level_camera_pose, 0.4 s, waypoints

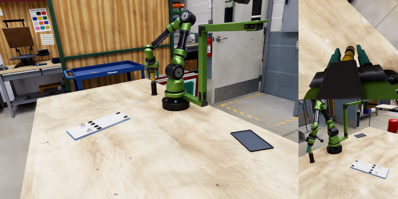R 4 337 1457, 9 91 41, 98 0 -21, 52. Camera 473, -3 33 94, 100 8 0
R501584614509591541598500479052

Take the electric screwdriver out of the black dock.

R501585614509591542598500479052
